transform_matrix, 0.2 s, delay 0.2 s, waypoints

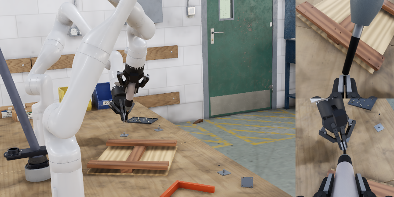R 411 132 265, 0 57 -82, 95 -25 -17, 32. L 410 267 111, -5 -65 -76, -98 -12 17, 2. Camera -75 -1509 584, 31 93 -21, 94 -33 -5
right matrix: 0.308 0.951 0.002 0.411 0.780 -0.253 0.572 0.132 0.545 -0.175 -0.820 0.265; gripper: 0.032
left matrix: 0.201 -0.978 -0.050 0.410 -0.754 -0.122 -0.645 0.267 0.625 0.168 -0.762 0.111; gripper: 0.002

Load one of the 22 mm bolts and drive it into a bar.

right matrix: 0.281 0.960 0.001 0.410 0.783 -0.230 0.578 0.133 0.555 -0.161 -0.816 0.266; gripper: 0.022
left matrix: 0.119 -0.993 -0.027 0.407 -0.759 -0.074 -0.647 0.265 0.641 0.097 -0.762 0.113; gripper: 0.000
